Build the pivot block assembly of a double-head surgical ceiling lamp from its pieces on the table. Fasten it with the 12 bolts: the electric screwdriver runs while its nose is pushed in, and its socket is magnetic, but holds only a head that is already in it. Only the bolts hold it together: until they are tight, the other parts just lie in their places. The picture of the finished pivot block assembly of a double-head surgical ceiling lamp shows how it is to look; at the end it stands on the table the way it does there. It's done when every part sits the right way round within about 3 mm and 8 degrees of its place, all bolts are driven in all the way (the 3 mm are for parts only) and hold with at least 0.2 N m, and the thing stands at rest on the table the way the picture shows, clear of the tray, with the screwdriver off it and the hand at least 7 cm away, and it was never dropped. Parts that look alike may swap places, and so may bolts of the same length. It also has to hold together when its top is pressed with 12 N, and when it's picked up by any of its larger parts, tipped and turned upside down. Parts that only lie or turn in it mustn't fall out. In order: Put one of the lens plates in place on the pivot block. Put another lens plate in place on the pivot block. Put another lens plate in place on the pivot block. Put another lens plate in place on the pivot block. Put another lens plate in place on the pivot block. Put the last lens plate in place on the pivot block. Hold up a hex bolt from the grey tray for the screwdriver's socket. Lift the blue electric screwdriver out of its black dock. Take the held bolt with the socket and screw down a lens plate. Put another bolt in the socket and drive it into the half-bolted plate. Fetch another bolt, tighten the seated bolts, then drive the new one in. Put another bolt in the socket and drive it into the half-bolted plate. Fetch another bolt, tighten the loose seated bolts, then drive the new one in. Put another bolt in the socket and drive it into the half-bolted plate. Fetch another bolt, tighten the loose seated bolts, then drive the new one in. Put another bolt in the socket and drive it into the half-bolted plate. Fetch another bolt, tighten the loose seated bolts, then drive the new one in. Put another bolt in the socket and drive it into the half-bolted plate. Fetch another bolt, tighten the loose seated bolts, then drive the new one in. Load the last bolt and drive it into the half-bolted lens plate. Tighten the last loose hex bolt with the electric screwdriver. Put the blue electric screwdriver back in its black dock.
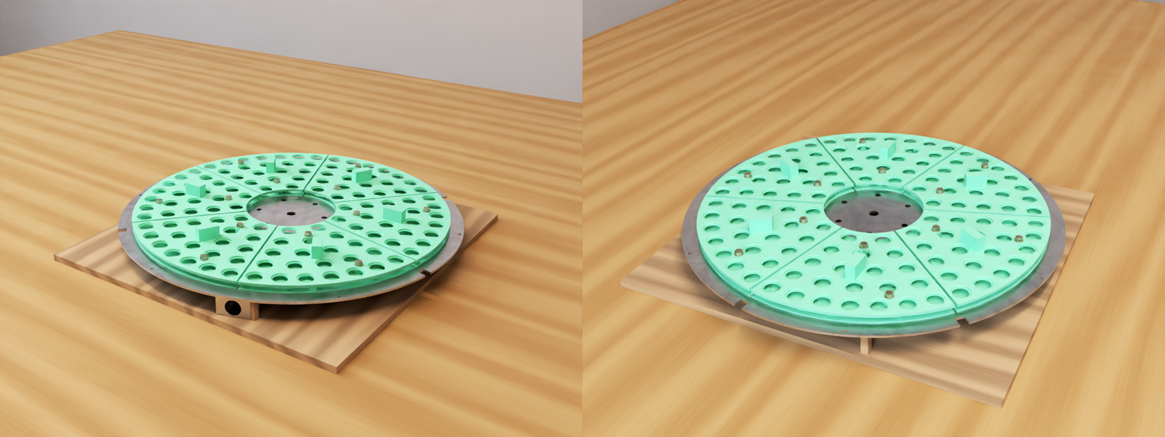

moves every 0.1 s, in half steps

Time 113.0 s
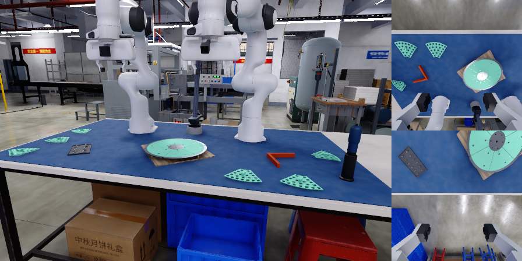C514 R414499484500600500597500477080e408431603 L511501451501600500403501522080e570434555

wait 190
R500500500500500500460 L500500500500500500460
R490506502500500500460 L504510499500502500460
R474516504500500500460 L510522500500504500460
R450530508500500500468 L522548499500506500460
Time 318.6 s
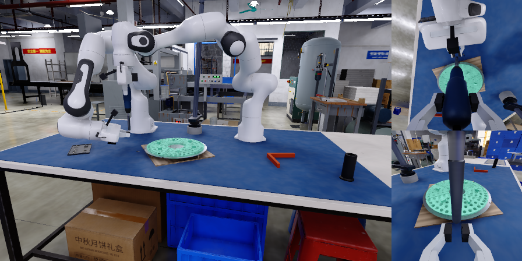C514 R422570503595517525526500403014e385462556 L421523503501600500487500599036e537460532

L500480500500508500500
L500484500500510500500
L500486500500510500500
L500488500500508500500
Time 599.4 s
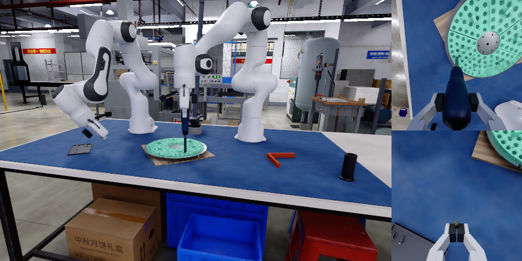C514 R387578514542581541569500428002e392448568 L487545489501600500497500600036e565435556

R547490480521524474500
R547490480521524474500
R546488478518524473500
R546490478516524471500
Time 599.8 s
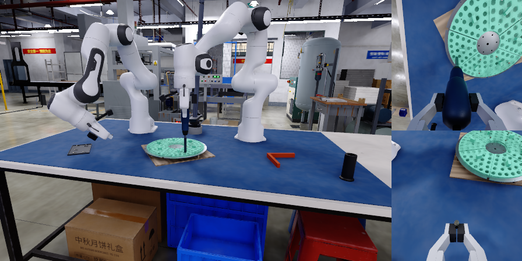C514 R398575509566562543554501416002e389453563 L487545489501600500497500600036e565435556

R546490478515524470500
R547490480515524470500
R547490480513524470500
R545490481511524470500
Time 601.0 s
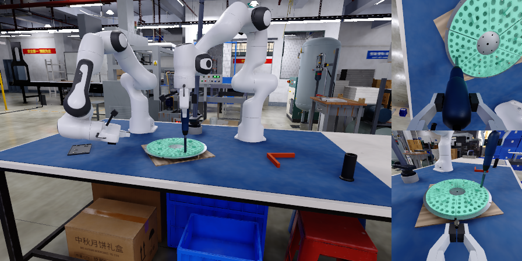C514 R422570503595517526526501404002e383463556 L487545489501600500497500600036e565435556

hold
hold
hold
hold
hold
hold
R500500500500502500500
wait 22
L500504500
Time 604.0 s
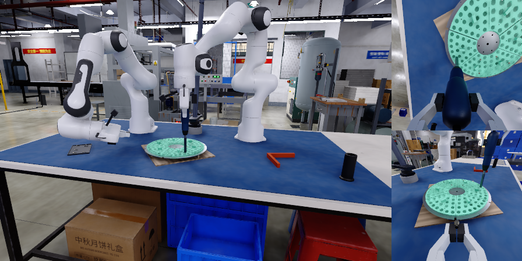C514 R422570503595517525525500403002e383462556 L487545489501600500497500600036e565435556

L500506500
L500506500
L500506502
L502506501
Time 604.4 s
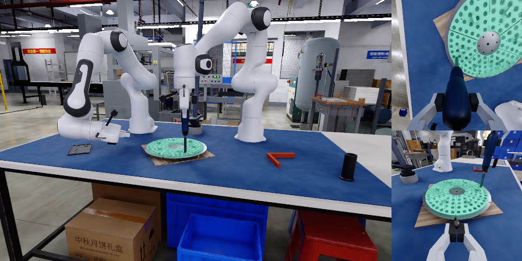C514 R422570503595517525525500403002e383462556 L487546490501600500497500600036e565435556

hold
L500506500
hold
hold
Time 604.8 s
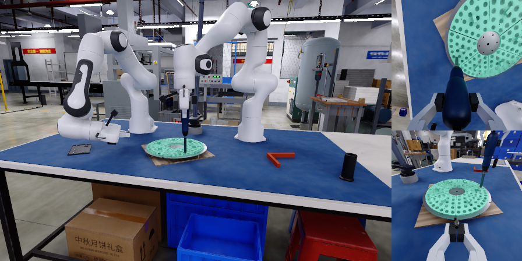C514 R422570503595517525525500403002e383462556 L487546490501600500497500600036e565435556

hold
L500506500
hold
L502506501
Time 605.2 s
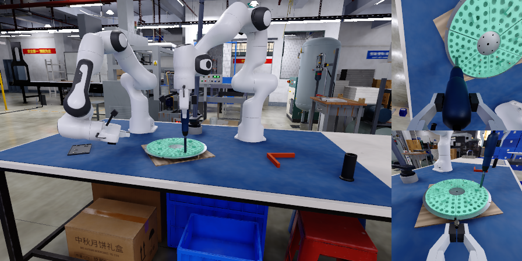C514 R422570503595517525525500403002e383462556 L487546489501600500497500600036e565435556

L502506501
hold
hold
hold
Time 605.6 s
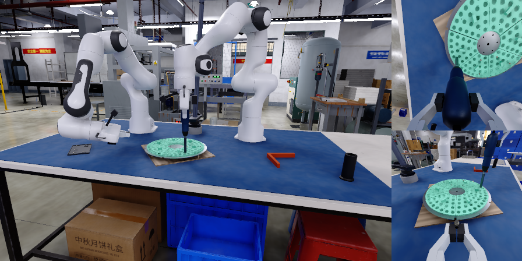C514 R422570503595517525525500403002e383462556 L487546490501600500497500600036e565435556

L500506500
hold
hold
hold
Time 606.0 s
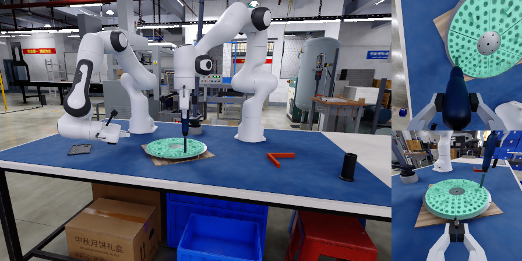C514 R422570503595517525525500403002e383462556 L487546489501600500497500600036e565435556

hold
hold
hold
hold
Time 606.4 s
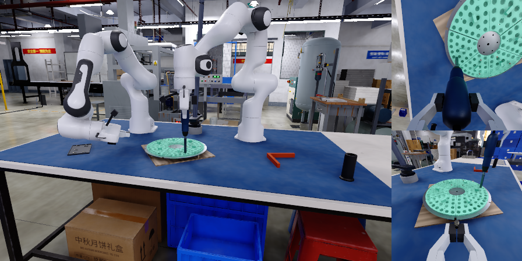C514 R422570503595517525525500403002e383462556 L487546489501600500497500600036e565435556

hold
hold
hold
hold
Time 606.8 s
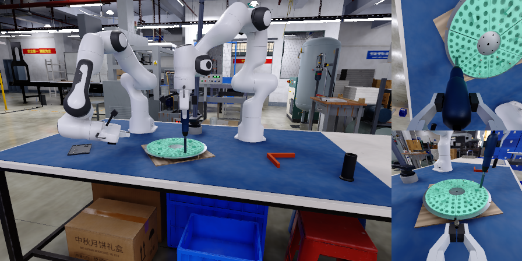C514 R422570503595517525525500403002e383462556 L487546489501600500497500600036e565435556

hold
hold
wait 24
L500500500
L500492500
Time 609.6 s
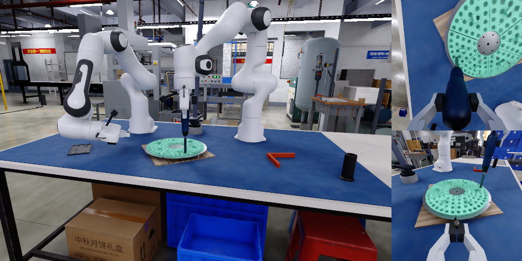C514 R422570503595517525525500403002e383462556 L487546489501600500497500600036e565435556

L500478500
L498460500
L478448503
L451450510
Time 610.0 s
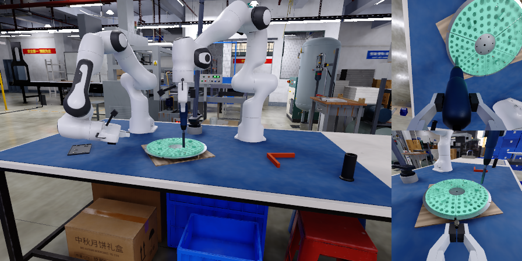C514 R422570503595517525525500403002e383462556 L485539490500600500497500600036e566434559

L426452516
L412450517
L405450517
L405452517
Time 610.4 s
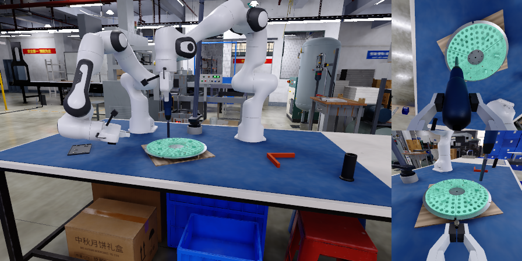C514 R422570503595517525525501403002e383462556 L468529493501600500497500600036e562436555

L403456517
L400462520
L398472519
L395476517
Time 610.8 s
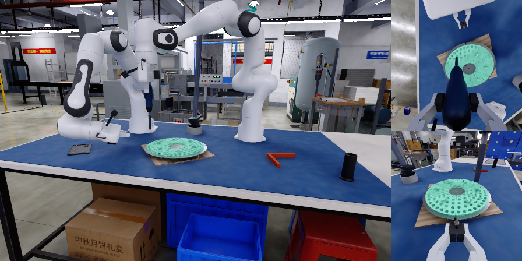C514 R422570503595517525525501403002e383462556 L443520498501600500497500600036e553442546

L403482515
L414484517
L430492515
L443500512
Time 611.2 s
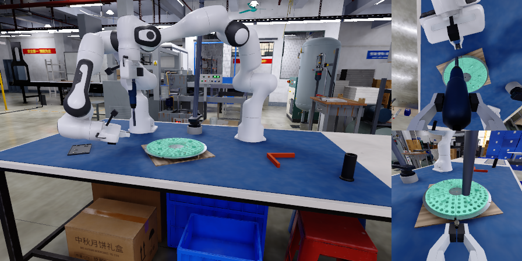C514 R422570503595517525525501403002e383462556 L426518502501600500497500600036e541452540

L459504508
L470504505
L483502504
hold
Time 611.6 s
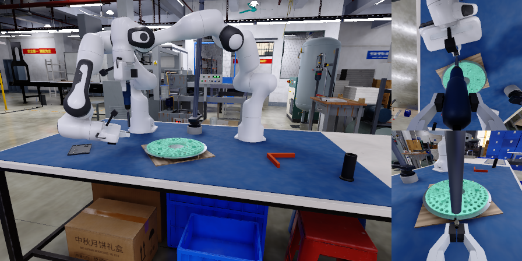C514 R422570503595517525525500403002e383462556 L421519503501600500497500600036e535457539

hold
hold
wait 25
L500500500
L502506500
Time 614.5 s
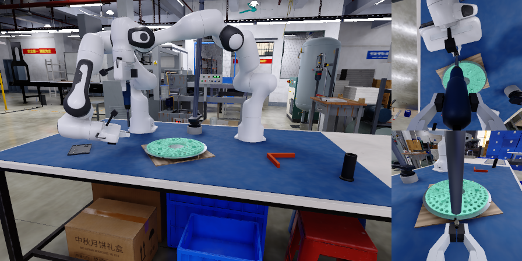C514 R422570503595517525525501403002e383462556 L421519503501600499497501600036e535457539

L502510500
L502512500
L500510502
L500510500
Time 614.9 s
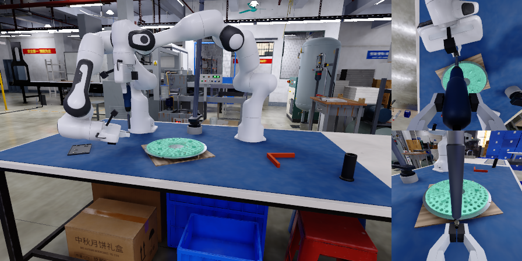C514 R422570503595517525525500403002e383462556 L421522503501600500497501600036e535457539

L500508500
L500508500
L500506500
L500506500
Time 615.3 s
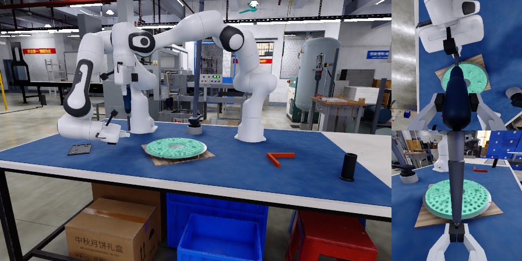C514 R422570503595517525525501403002e383462556 L421524503501600499497501600036e535457538

L500506502
L500506502
L500504500
L500504500
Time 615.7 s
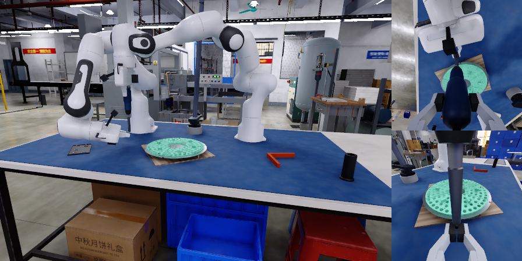C514 R422570503595517525525501403002e383462556 L421525503501600500497501600036e535457538

L500506500
L500508500
L500510500
L500510500
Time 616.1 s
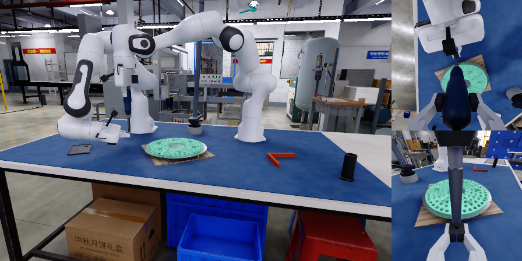C514 R422570503595517525525501403002e383463556 L421526503501600499497501600036e535457538

L500510500
L502510500
hold
hold
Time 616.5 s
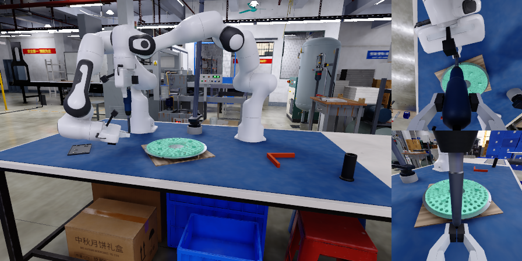C514 R422570503595517525525500403001e383462556 L421526503501600500497501600036e535457538

L500506502500498500500
L500504502500492500500
L500502500500486500500
L500502500500482500500
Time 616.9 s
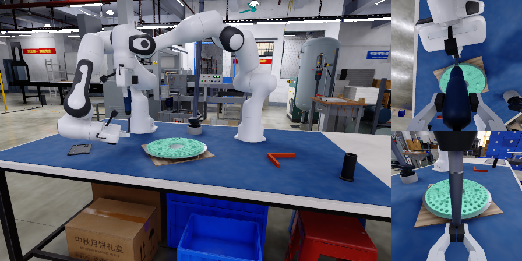C514 R422570503595517525525500403001e383462556 L421526503501600499490501599036e535457539

L500502500500482500500
Le502504493
R500498500500500500514
R500498500500500500513
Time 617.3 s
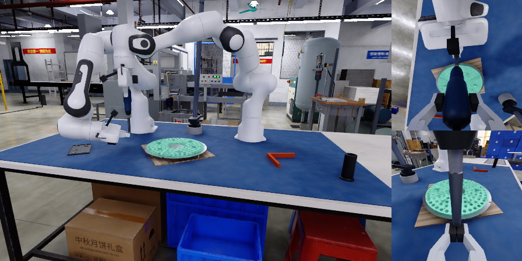C514 R422570503595517525526500403001e383462556 L421526503501600499483501599036e535457538

hold
hold
hold
hold
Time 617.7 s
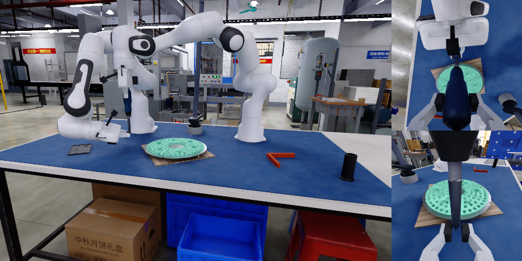C514 R422570503595517525525500403014e383462556 L421527503501600499483501599036e535457538

R500502502
hold
L500496500
hold
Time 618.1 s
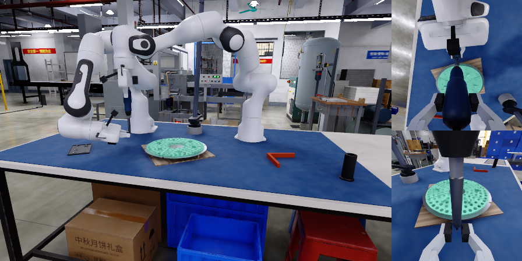C514 R422570503595517525525500403014e383462556 L421527503501600499483501599036e535457538

L500492500500502500500
L500486500500506500500
L500482500500508500500
L502480500500508500500
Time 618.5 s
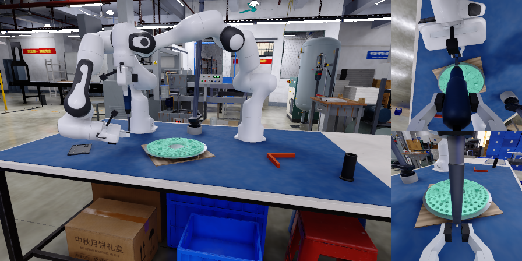C514 R422570503595517525525500403014e383462556 L421524503501600499488501599036e536457538

L502482500500508500500
L500482500500510500500
L499486502500510500500
L498490500500508500500
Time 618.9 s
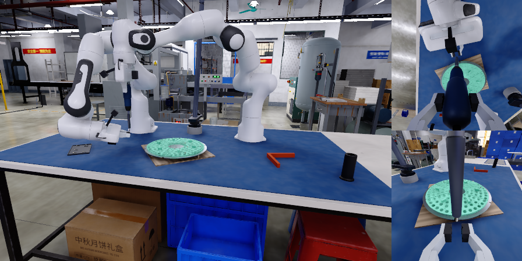C514 R422570503595517525525500403014e383462556 L421521503501600499495501600036e536456538

L500492500500506500500
L500496500
hold
hold
hold
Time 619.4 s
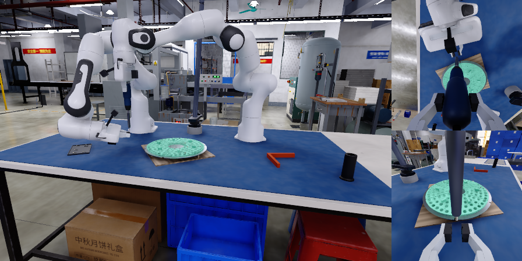C514 R422570503595517525525500403014e383462556 L421520503501600499497501600036e536456538

hold
hold
hold
hold
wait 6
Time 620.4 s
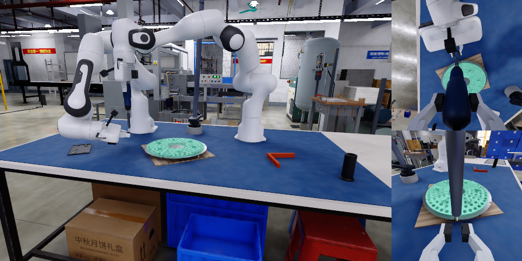C514 R422570503595517525525500403014e383462556 L421520503501600499497501600036e536456538

hold
hold
hold
hold
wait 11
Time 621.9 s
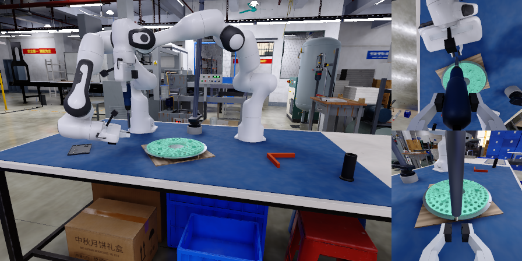C514 R422570503595517525525500403014e383462556 L421520503501600499497501600036e536456538

hold
hold
hold
hold
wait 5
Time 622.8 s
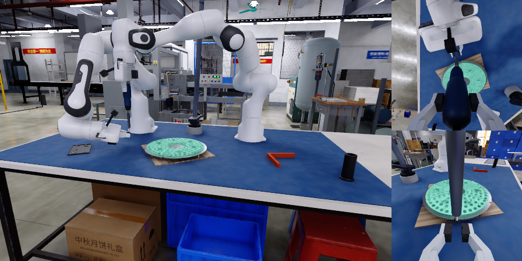C514 R422570503595517525525500403014e383462556 L421520503501600499497501600036e536456538

hold
hold
hold
hold
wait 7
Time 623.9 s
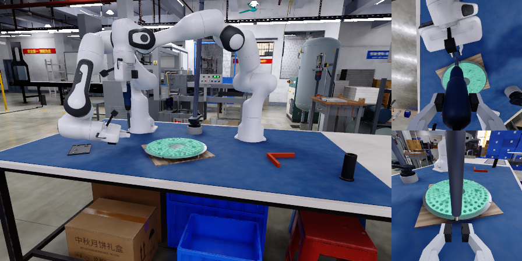C514 R422570503595517525525500403014e383462556 L421520503501600499497501600036e536456538

hold
hold
hold
hold
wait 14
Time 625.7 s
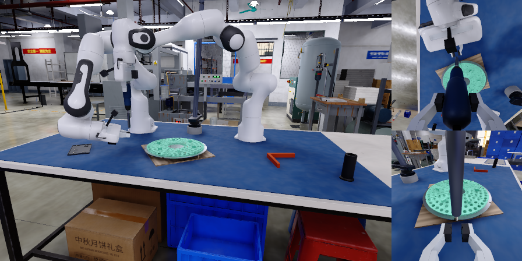C514 R422570503595517525525500403014e383462556 L421520503501600499497501600036e536456538

hold
hold
hold
hold
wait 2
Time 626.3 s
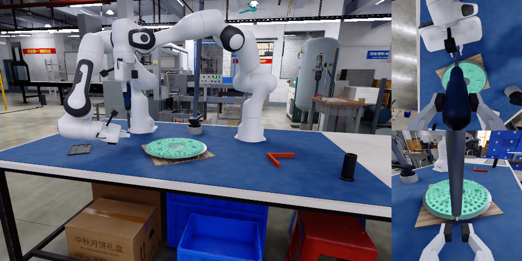C514 R422570503595517525525500403014e383462556 L421520503501600499497501600036e536456538

hold
hold
hold
hold
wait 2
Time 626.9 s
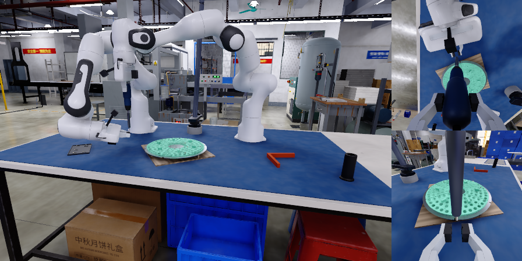C514 R422570503595517525525500403014e383462556 L421520503501600499497501600036e536456538

R498500499500500500496 L502498500
R489502497499500502500 L514498499
R478504493498500507500 L533496498
R459506491495498514500 L560500500
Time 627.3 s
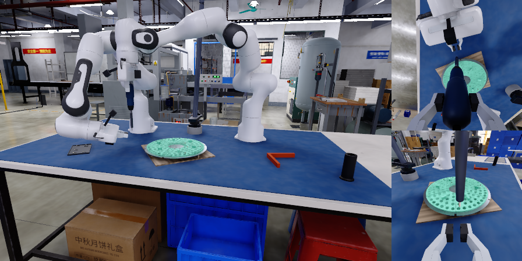C514 R419571503595521525526500403010e383462556 L426520503500600499497501600036e539454539

R440510492493494520500 L583506502
R437510503492488527500 L595518502
R447508517491482529500 L597526501
R454508523488480528500 L599532501501500498500
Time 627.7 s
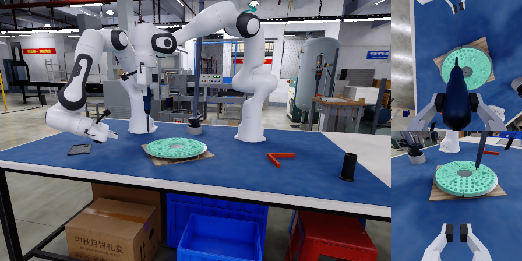C514 R406573504586540532535500406010e384459558 L446525503500600499497501600036e552442546

R455510525488478528500 L599532501
R455510527488478528500 L598532499
R455508527486476528500 L595530500
R453508528486476526500 L582526501
